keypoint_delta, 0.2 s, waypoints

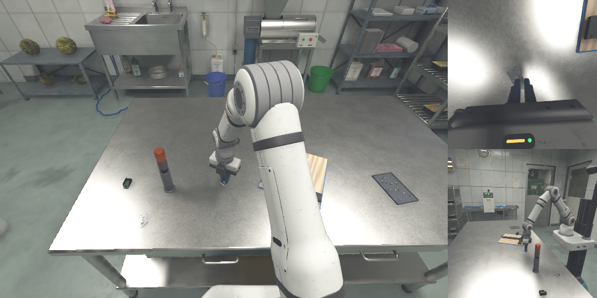R 5 689 552, 1 100 1, 90 -1 -43, 8. Base. Head 0 43. Camera 731, 0 69 73, 100 0 0

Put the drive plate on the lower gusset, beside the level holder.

R517477497504501495491501502 B500500500 E502500
